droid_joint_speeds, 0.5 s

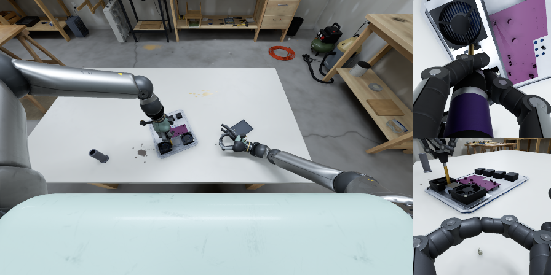R joints 24 44 -71 78 2 43 128, 500 -73 71, 35 94 -4, 94 -35 0, 0, tips 0 -8 128, 23 77 145, 0 5 130, -23 77 145. L joints 97 38 -122 106 -59 -5 -25, 501 201 124, 7 -3 -100, 100 -1 7, 24, tips 0 8 144, 23 -2 147, 0 -33 146, -23 10 140. Torso joints 796. Base. Head 0 60. Camera 120 -1 746, 50 0 -87, 0 -100 0

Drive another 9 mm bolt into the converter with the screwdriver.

[0.00, 0.00, 0.00, 0.00, 0.00, 0.00, 0.00, 1.00, 0.000, 0.000, 0.000, 0.000, 0.000, 0.000, 0.000, 0.000, 0.000, 0.000, 0.000, 0.000, 0.00, 0.01, 0.00, 0.00, 0.00, 0.00, 0.00, 0.93, 0.000, 0.000, 0.000, 0.000, 0.000, 0.000, 0.000, 0.000, 0.000, 0.000, 0.000, 0.000, 0.000, 0.000, 0.000, 0.000, 0.00, 0.00]
